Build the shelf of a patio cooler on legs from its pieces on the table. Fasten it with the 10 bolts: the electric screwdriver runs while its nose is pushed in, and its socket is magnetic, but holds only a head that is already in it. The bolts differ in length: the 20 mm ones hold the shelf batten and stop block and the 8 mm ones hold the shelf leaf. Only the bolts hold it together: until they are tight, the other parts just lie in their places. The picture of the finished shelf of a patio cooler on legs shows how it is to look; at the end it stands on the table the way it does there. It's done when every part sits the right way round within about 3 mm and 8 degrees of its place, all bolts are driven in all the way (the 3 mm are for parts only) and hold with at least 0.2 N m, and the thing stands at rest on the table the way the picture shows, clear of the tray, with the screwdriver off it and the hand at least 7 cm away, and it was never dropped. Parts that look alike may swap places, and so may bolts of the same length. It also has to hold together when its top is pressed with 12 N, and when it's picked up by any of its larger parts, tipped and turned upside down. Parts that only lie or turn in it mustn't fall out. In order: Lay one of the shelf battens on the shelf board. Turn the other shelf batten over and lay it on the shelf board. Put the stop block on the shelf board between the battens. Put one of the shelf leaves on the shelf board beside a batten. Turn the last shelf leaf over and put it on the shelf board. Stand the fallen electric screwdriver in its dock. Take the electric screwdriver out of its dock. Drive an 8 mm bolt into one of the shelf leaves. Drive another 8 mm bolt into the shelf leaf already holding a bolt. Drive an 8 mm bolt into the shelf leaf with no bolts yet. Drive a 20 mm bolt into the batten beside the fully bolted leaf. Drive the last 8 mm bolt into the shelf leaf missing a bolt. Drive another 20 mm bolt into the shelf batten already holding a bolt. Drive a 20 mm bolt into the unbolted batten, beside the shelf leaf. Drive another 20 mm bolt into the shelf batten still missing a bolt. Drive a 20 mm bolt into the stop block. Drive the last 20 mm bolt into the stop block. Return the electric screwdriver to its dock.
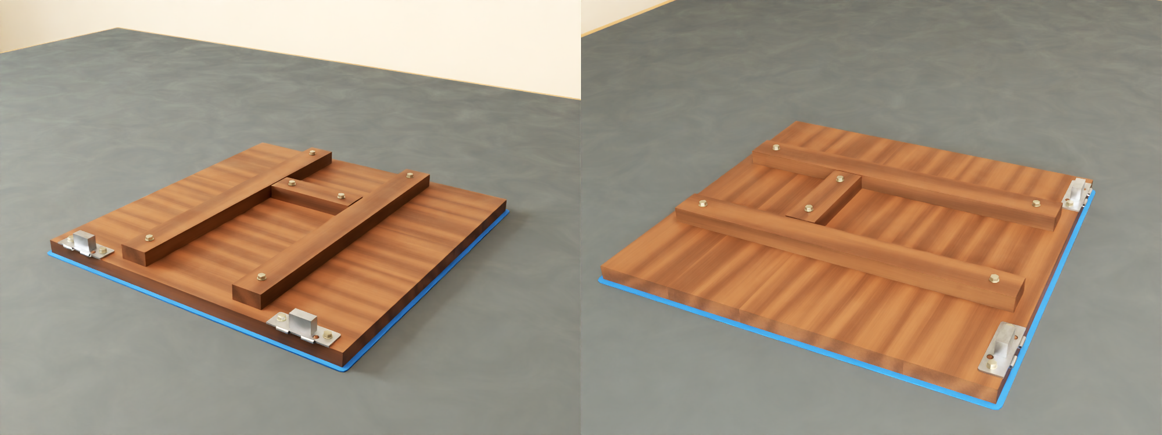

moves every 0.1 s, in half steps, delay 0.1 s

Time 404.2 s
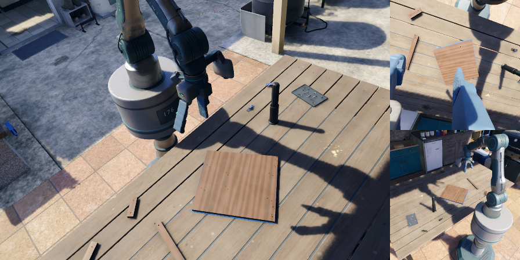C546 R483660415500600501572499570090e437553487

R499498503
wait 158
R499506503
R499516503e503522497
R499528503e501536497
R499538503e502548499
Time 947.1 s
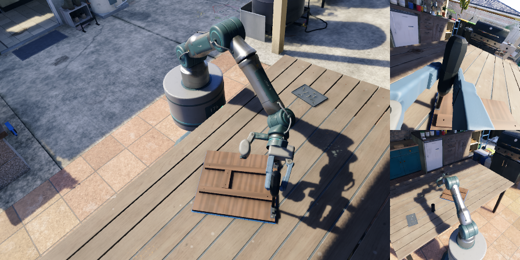C546 R530713375469530410405499532029e510638501

hold
hold
R499508503
hold
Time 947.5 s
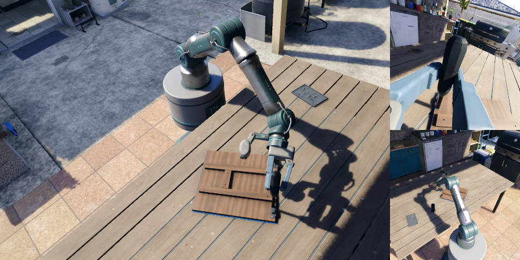C546 R531713375469530410405499532029e510639500

hold
R501508502
hold
hold
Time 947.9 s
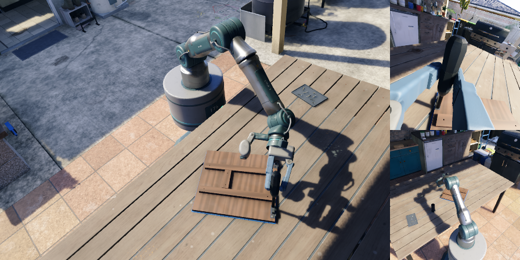C546 R530713375469530410405499532029e510639500

R499508503
hold
R499508503
hold
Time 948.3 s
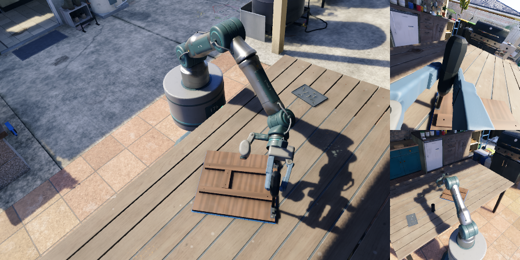C546 R530713375469530410405499532029e510639500

hold
R501508502
hold
hold
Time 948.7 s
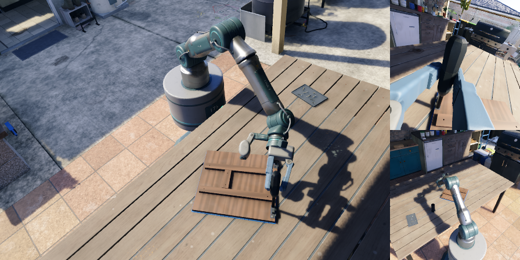C546 R531713375470530409405499531029e510639500

hold
R499510503
hold
R499508503
hold
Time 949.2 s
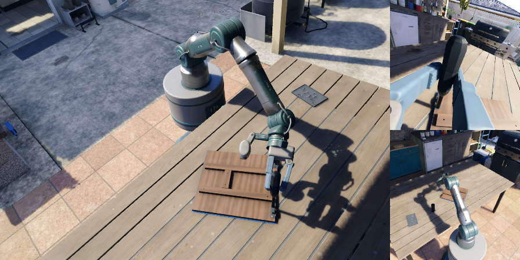C546 R530713375469530410405499532029e510639500

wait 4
R501510502
hold
R501508502
hold
hold
hold
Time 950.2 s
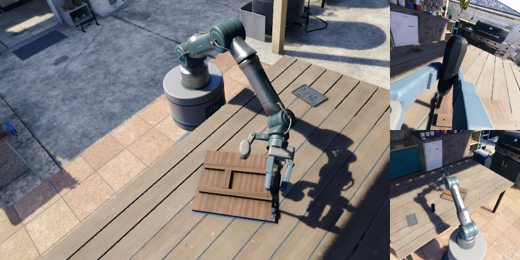C546 R531713375469530410405499532029e510639500

hold
R499510503
hold
R499508503
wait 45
